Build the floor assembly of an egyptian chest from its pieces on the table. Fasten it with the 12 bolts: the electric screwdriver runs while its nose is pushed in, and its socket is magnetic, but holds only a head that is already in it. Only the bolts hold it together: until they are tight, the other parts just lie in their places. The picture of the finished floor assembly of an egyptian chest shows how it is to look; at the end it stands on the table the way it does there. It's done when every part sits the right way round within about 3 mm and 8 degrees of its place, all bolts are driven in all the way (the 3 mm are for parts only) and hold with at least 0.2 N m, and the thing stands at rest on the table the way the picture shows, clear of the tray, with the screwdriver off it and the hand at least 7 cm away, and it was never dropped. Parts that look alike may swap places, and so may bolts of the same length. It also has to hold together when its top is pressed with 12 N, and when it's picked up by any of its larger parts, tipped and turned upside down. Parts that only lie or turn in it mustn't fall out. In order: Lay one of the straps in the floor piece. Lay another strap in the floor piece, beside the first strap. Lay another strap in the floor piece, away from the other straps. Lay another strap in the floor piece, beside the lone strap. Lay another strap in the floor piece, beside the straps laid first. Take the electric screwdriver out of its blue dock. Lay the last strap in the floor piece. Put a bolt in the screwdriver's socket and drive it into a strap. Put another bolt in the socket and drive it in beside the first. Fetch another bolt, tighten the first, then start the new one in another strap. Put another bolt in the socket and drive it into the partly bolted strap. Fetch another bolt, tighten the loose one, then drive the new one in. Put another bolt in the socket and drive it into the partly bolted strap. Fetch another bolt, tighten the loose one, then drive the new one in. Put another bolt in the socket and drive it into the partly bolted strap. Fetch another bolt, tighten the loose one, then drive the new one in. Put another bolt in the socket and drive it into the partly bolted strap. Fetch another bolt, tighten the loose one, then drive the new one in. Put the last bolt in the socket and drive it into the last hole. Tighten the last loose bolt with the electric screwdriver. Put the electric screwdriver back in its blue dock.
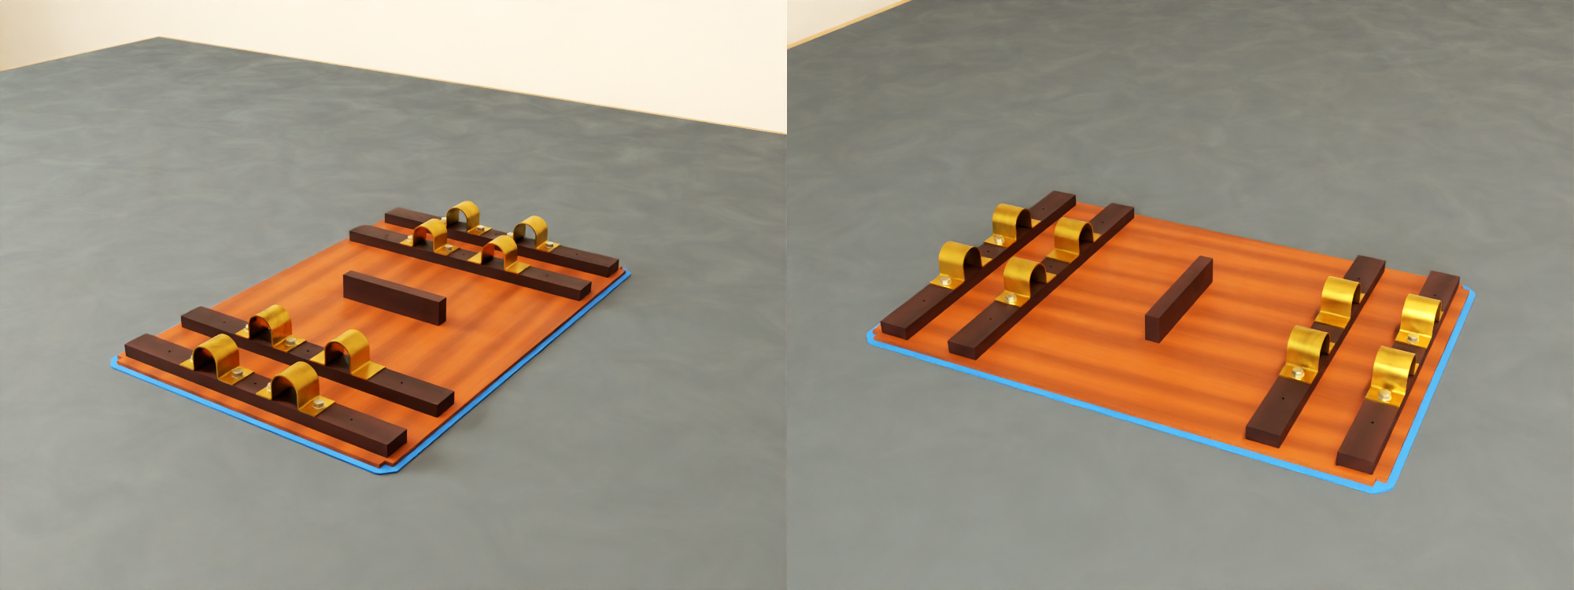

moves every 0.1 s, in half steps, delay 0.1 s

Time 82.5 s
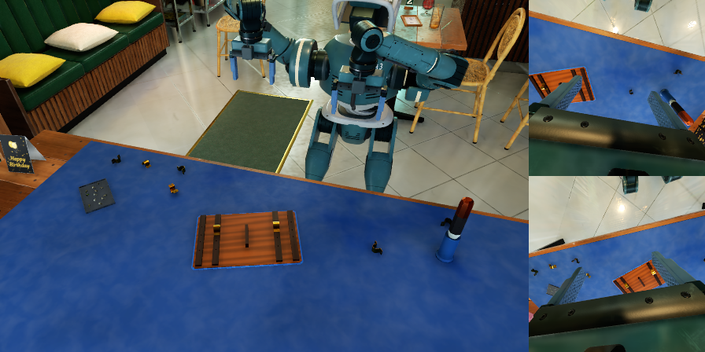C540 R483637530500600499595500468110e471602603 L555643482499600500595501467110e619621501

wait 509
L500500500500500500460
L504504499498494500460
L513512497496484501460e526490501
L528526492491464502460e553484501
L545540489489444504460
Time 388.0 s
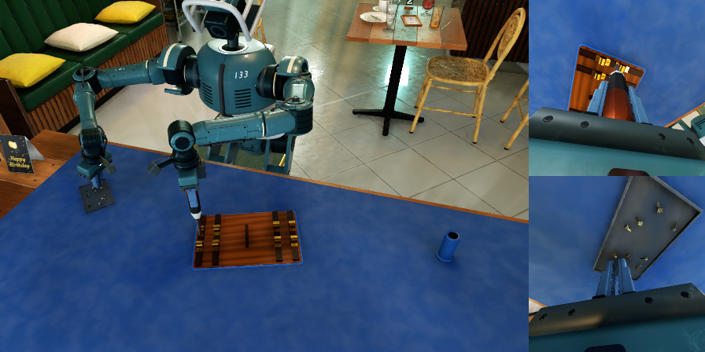C540 R343720506476596511460500408007e334654571 L442687446500600500482501598030e513635470

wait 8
R500502500 L502498502
R500504500
R500508500 L500498500
R500508500
R500506500
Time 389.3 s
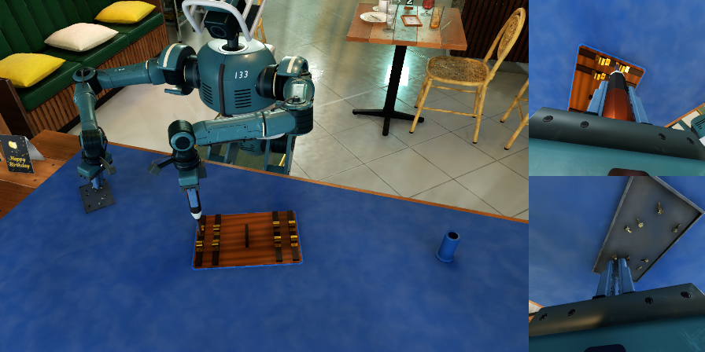C540 R343721506476596510460500408007e334655570 L442687446501600499482501598030e513635470

R500506500
hold
R500502500
R500502500500500500493
hold
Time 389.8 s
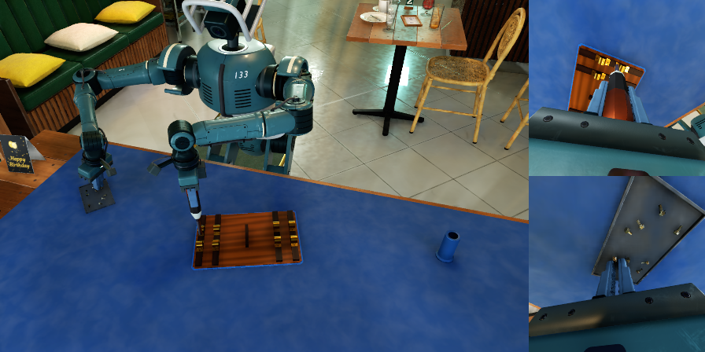C540 R343722506476596511460500408007e334655570 L442687446501600499482501598030e513634470

hold
hold
hold
hold
hold
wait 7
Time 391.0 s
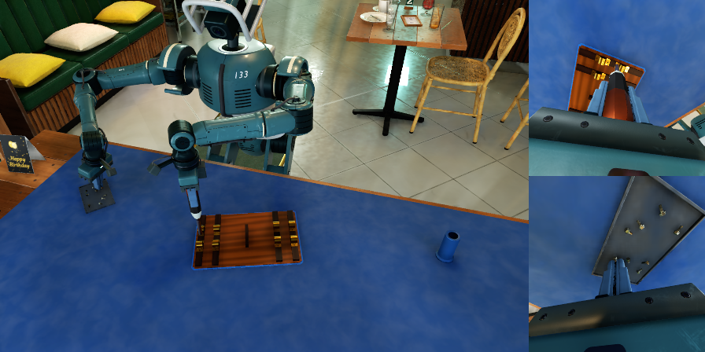C540 R343722506476596511460500408002e334655570 L442687446501600499482501598030e513635470

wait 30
L500500500
L502500500
L502500498
hold
L500500500
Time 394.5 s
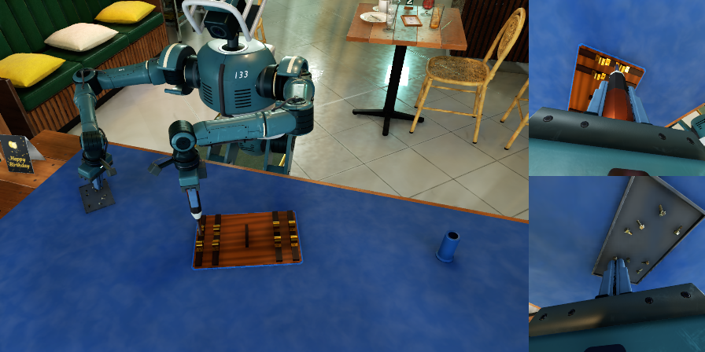C540 R343722506476596511460500408002e334655570 L442687446500600500483500598030e514635470

L498502502
L498504500
R500500500 L500498500
hold
hold
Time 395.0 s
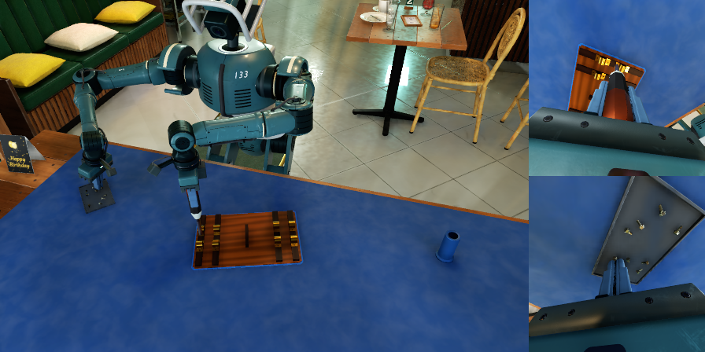C540 R343722506476596511460500408002e334655570 L442687446501600499482501598030e513635470

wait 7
R500494500
R500488500
R507480497499500496500
R516474491498498491500
R535474477496498481500
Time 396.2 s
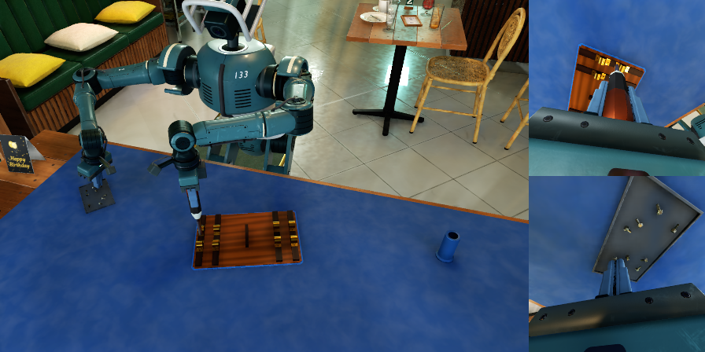C540 R344719506478597510460500408002e334654571 L442687446500600499482501598030e513635470

R558480465492496468500
R577490454488494457500
R589496447488494451500
R596498442484494448500
R598498440483494445500
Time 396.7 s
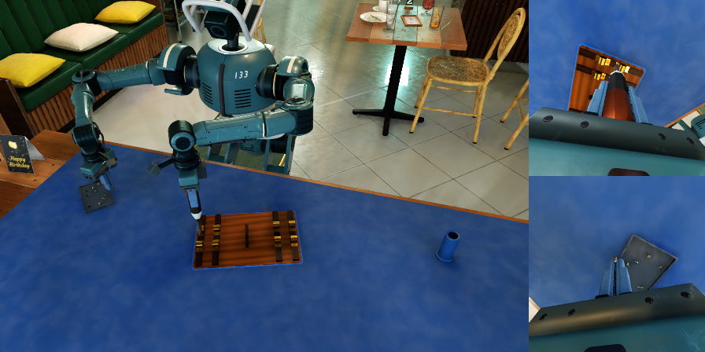C540 R363715494514599501466506406002e335656565 L442687446500600499482501598030e513635470

R596496442483494445500
R596494442480494447500e512526472
R596492442480496447500
R593490444480496447500
R593490446480496449500
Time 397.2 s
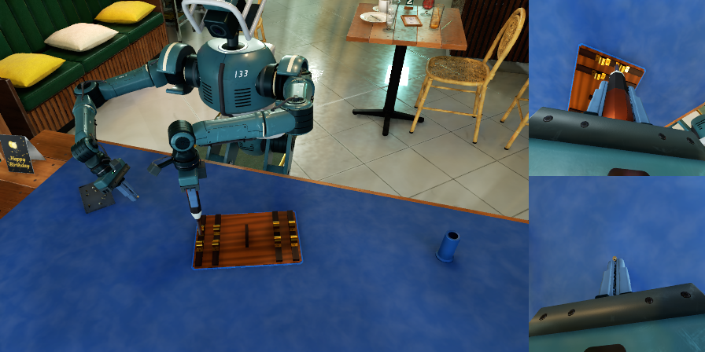C540 R386714480556582489473505404002e338663558 L442687446501600499482501598030e513634469

R589488447479498453500
R581488453483498462500
R573490464489500473500
R560490478493500484500e515518475
R546490487495500493500
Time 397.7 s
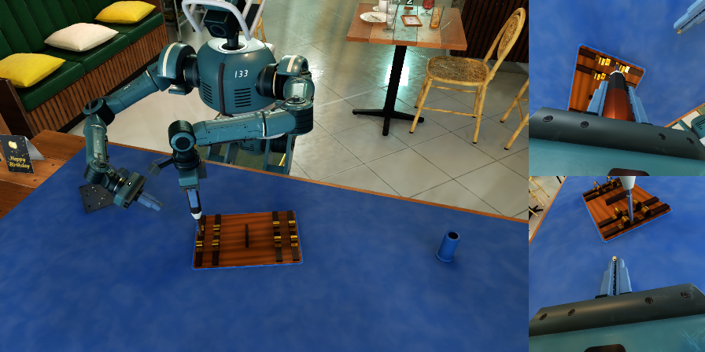C540 R409712466583552480477500403002e345676549 L442687446500600499482501598030e513634469

R530492492498500498500
R517496495
R509500498
hold
hold
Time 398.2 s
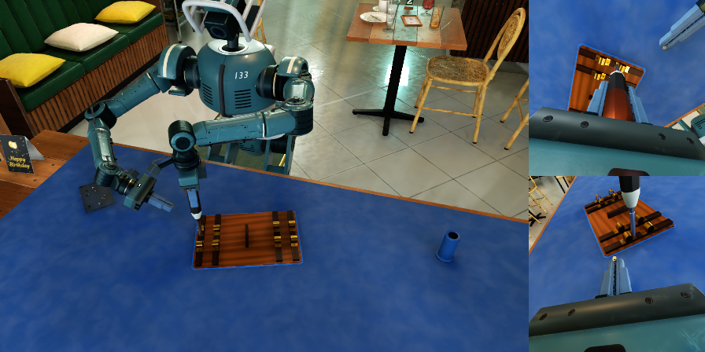C540 R417710464585548480477499403002e347676546 L442687446500600499482501598030e513635470

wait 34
L500500500
L500502500
L500506500
L500508500
L500510500
hold
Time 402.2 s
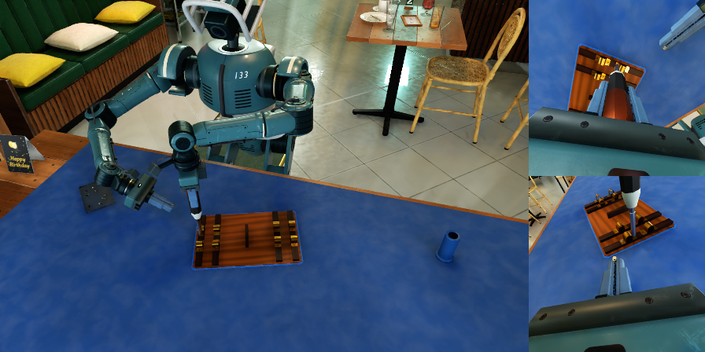C540 R417710464585548480477499403002e347676546 L442687446501600499482501598030e513635470

L500508500
hold
hold
hold
L500508500
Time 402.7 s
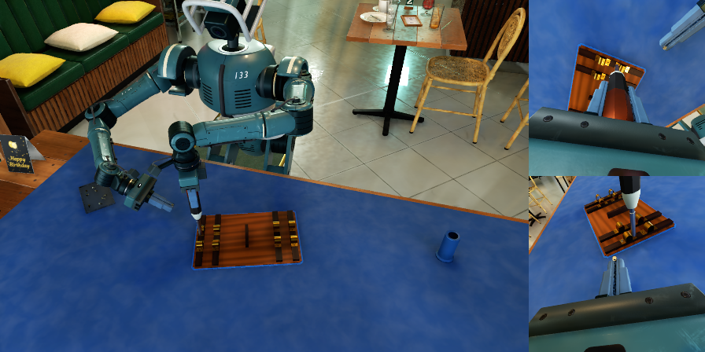C540 R417710464585548480477499403002e347676546 L442688446501600499482501598030e513635470

hold
hold
L500508500
hold
L500508500
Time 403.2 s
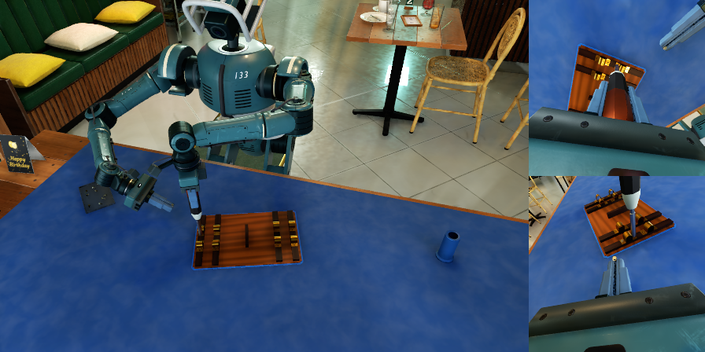C540 R417710464585548480477499403002e347676546 L442688446501600499482501598030e513635469

hold
L500508500
hold
L500508500
hold
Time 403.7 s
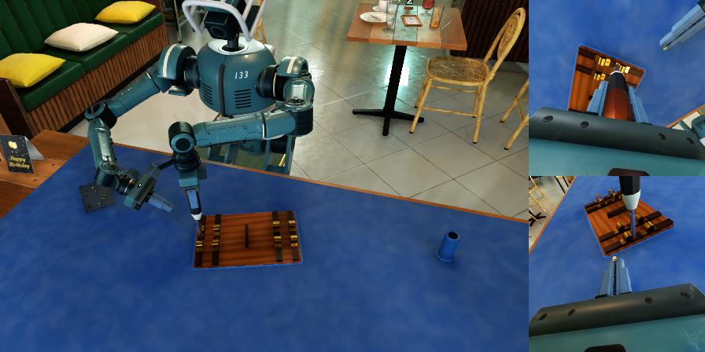C540 R417710464585548480477499403002e347676546 L442688446501600499482501598030e513635469

L500508500
hold
L500508500
hold
L500508500
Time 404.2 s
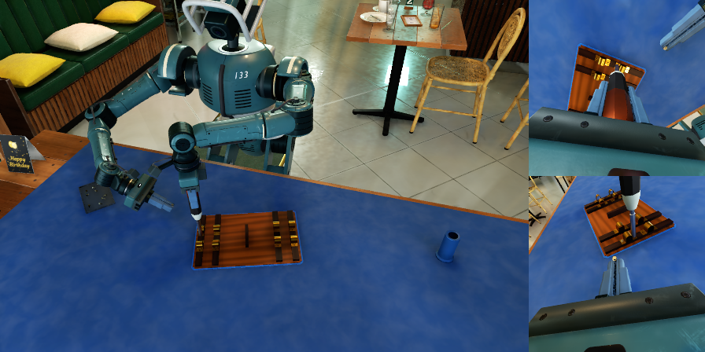C540 R417710464585548480477499403002e347676546 L442688446501600499482501598030e513635469

hold
hold
L498508500
hold
L500508500
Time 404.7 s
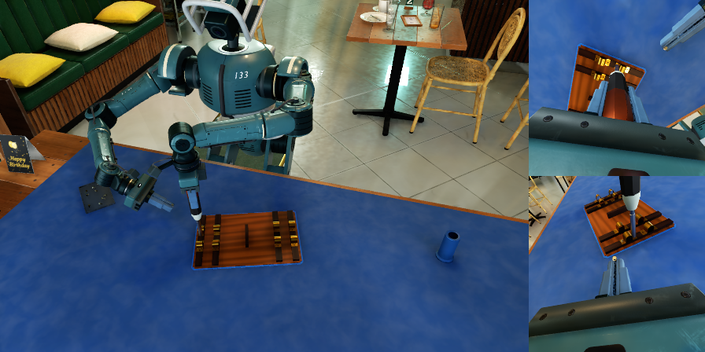C540 R417710464585548480477499403002e347676546 L442688446501600499482501598030e513636469

L500508500
hold
hold
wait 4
L500506500500498500500
L500504500500494500500
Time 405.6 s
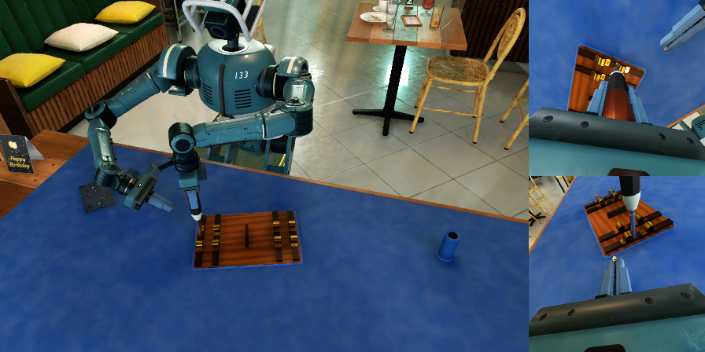C540 R417710464585548480477499403002e347676546 L442688446501600499482501598030e513636469

L502502500500492500500
L502500500
L500496500
L500494500500500500500
L504490501
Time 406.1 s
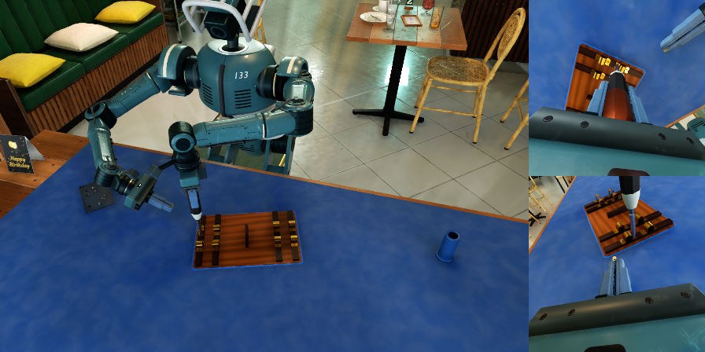C540 R417711464585548480477499403002e347676546 L442688446501600499478501598030e513635470

L512488500
L516490501
hold
L502498500
hold
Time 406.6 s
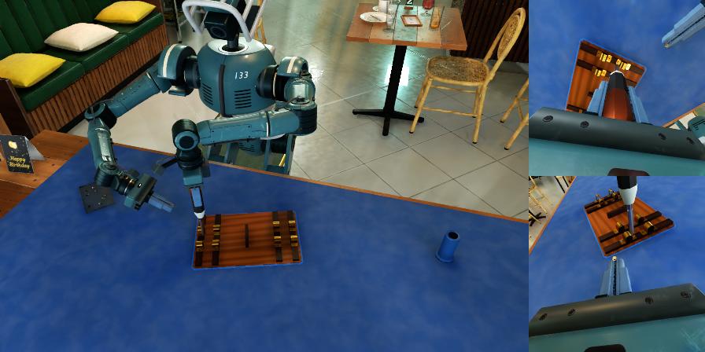C540 R417710464585548480477499403002e347676546 L444686447500600499478501598030e516635469

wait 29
L500496500
L500490500
L500484502500502500500
L499474506500508500500
L496472511500518500500
L491474523500532500500
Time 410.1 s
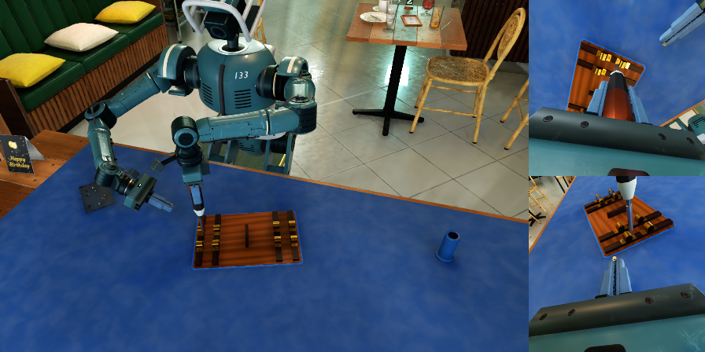C540 R417710464585548480477499403002e347676546 L444683447501600499481501598030e515633470

L490486531500544500500
L490502531500544500500
L493514525500536500500
L497520514500520500500
L499520504500508500500
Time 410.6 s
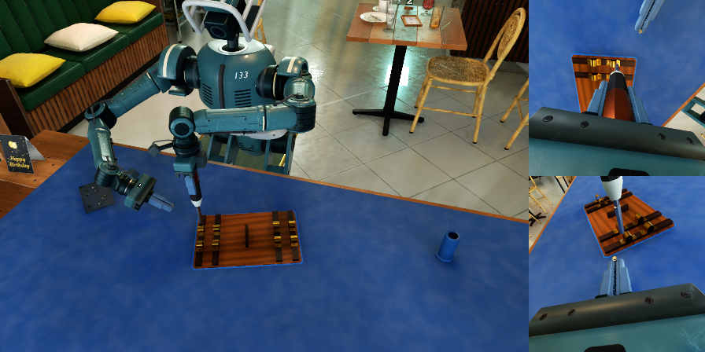C540 R417710464585548480477499403002e347676546 L442683454500600499518501598030e515634470

L500514502
L500506502
L500502500
hold
hold
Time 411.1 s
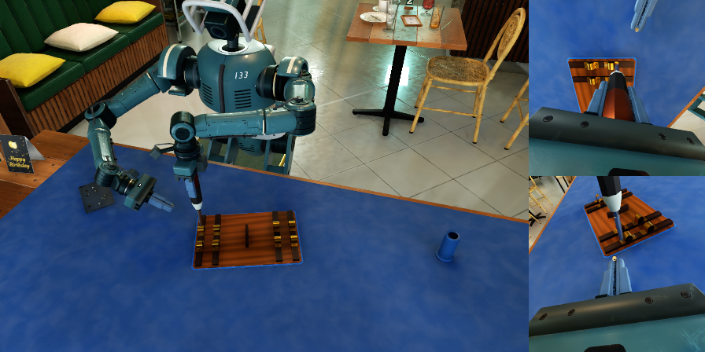C540 R417710464585548480477499403002e347676546 L442686454500600499520501598030e515635469

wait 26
L500500500
L500502500
L500502502
L500502502
L500502500
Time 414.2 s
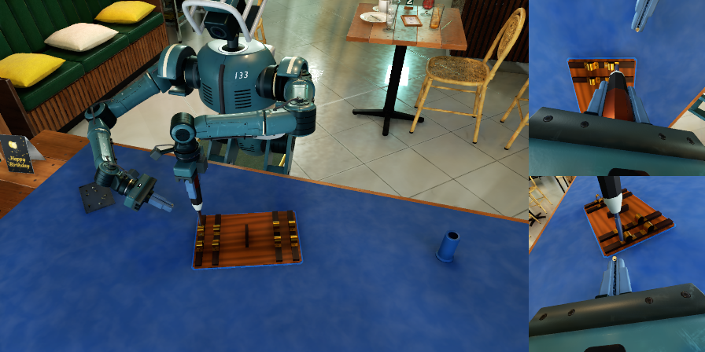C540 R417710464585548480477499403002e347676546 L441686454500600499520501598030e515635469

L500504500
L500504500
L500504500
L500508500
L500510500
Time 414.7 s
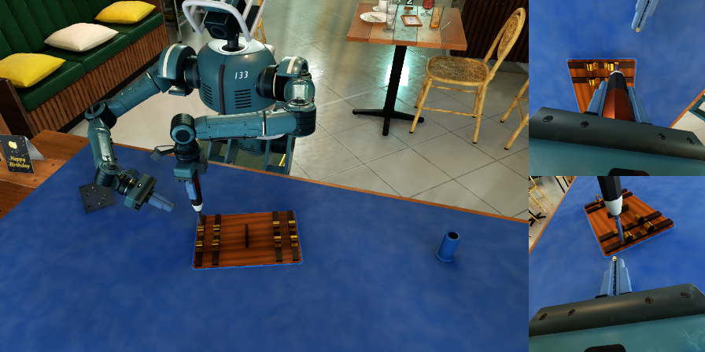C540 R417710464585548480477499403002e347676546 L441687454500600499520501598030e515636469

hold
hold
hold
hold
L500508500
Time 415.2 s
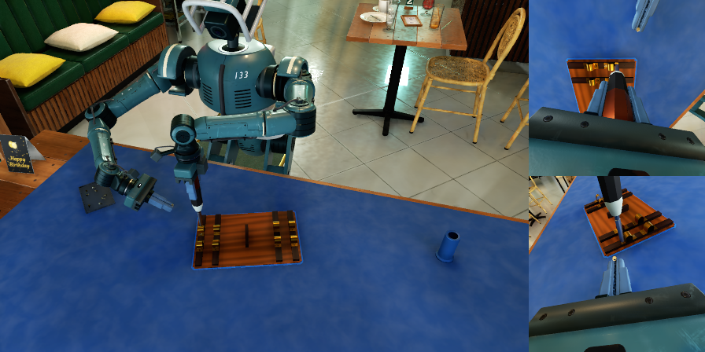C540 R417710464585548480477499403002e347676546 L441688454500600499519501598030e515636469

hold
hold
hold
hold
L500508500
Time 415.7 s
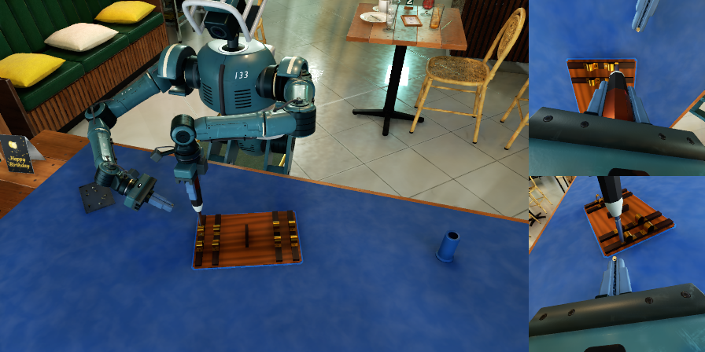C540 R417710464585548480477499403002e347676546 L441688455500600499519501598030e515636469

hold
hold
hold
hold
hold
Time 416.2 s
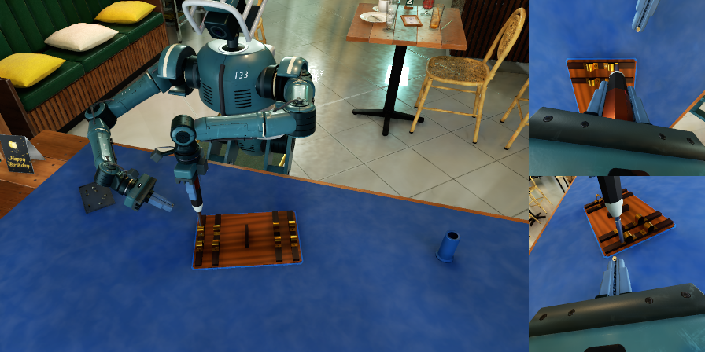C540 R417710464585548480477499403002e347676546 L441688455500600499519501598030e515636469

L500508500
hold
hold
L500508502
hold
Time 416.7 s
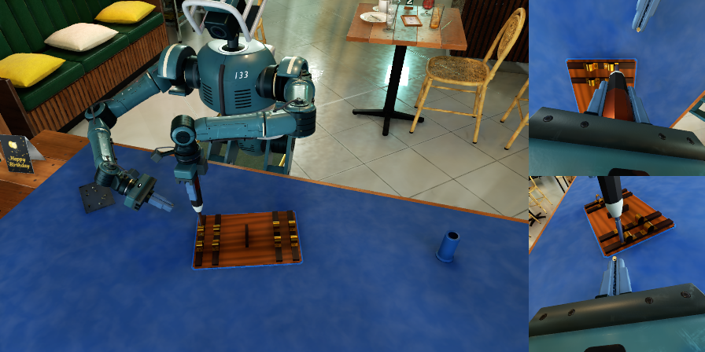C540 R417710464585548480477499403002e347676546 L441688454500600499519501598030e515636469

hold
hold
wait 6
L500504500502494500500
L502500498502492500500
L502498500
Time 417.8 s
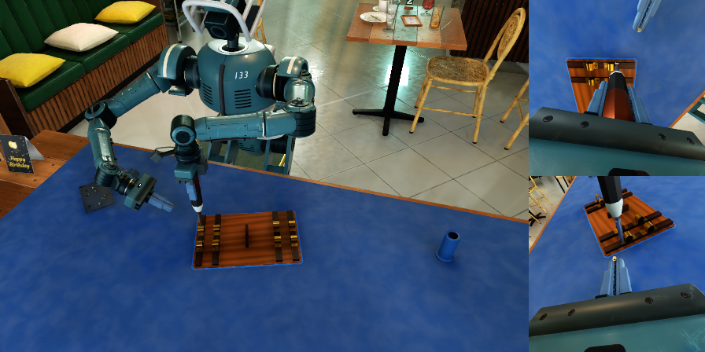C540 R417710464585548480477499403002e347676546 L441688454500600499517501599030e515636469

L502496500500498500500
L502492500
L502488500
L510488500
L516492501500500500500
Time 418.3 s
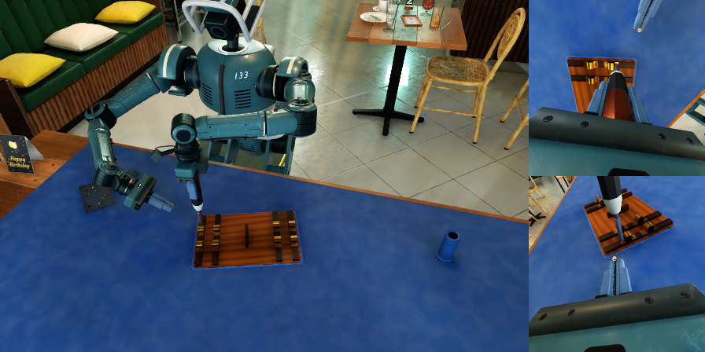C540 R417710464585548480477499403002e347676546 L442687454500600499515501599030e516636469

R500500500
L502496500
hold
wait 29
L500494500
L500488500
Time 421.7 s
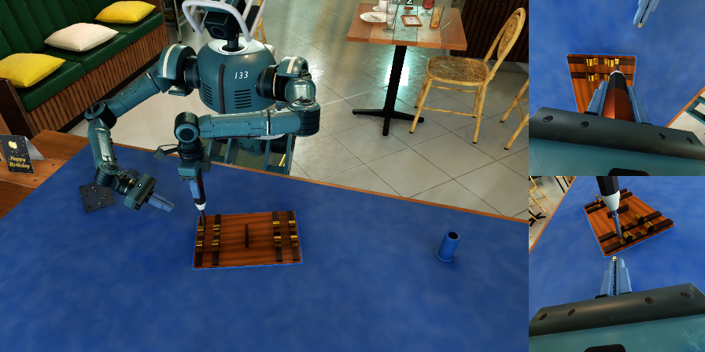C540 R417710464585548480477499403002e347676546 L444686455500600499515501599030e518635469

L498478502
L495468503
L484460507500504500500
L469458512500510500500
L449458518500514500500
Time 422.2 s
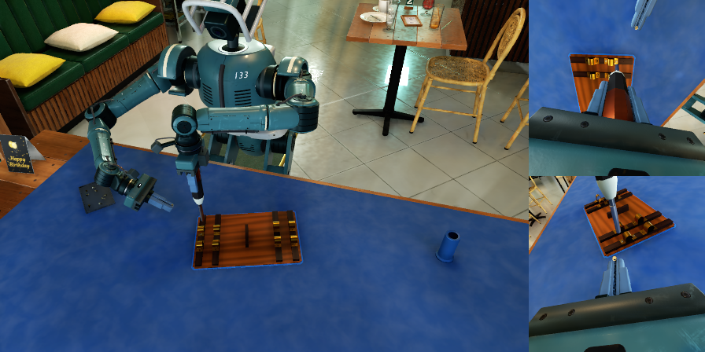C540 R417710464585548480477499403002e347676546 L442680455500600499517501599030e516632470

L436458524500518500500
L433464527500518500500
L438472526500516500500
L453484519500514500500
L469496512498510502500
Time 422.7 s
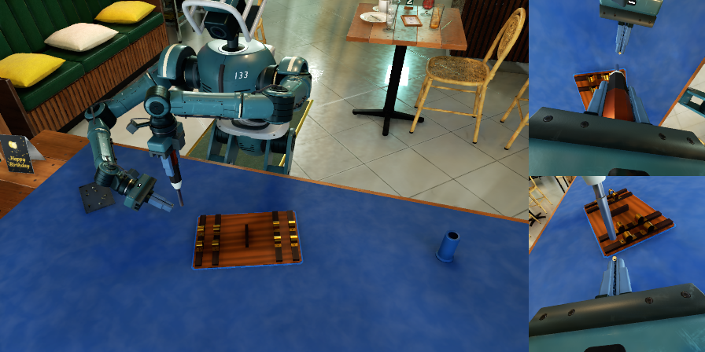C540 R417710464585548480477499403002e347676546 L426670461500600500531500595030e499628474

L484504507
L495506503
hold
hold
hold
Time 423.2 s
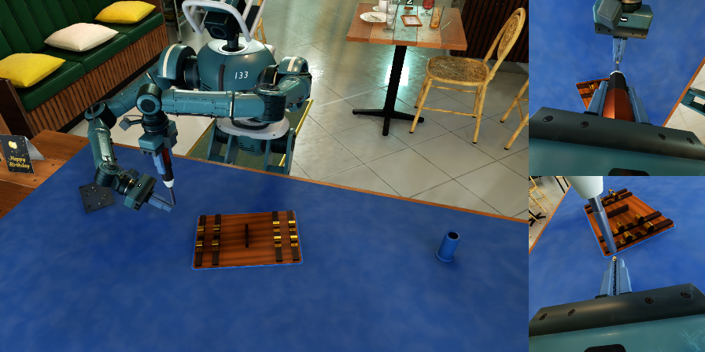C540 R417710464585548480477499403002e347676546 L422671463500600499536501593030e495628475

hold
hold
hold
hold
L500498500
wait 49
R502498500498500502500
R504496499495502503500
R507494497495502505500
R507494495
R507496497
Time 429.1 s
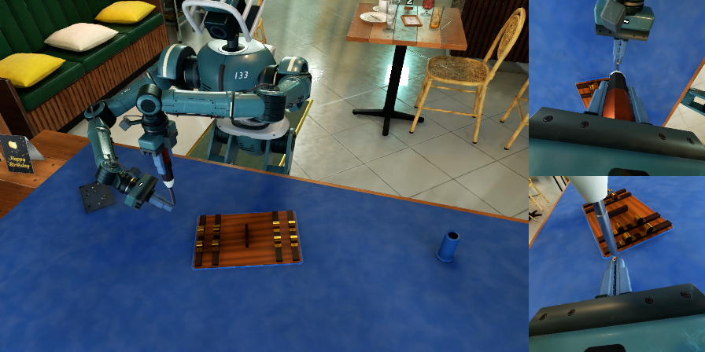C540 R418710464584550477476496403002e346676546 L422671463500600499536501593030e495628475

R504496499
hold
R502496500
R502496500
R500494500
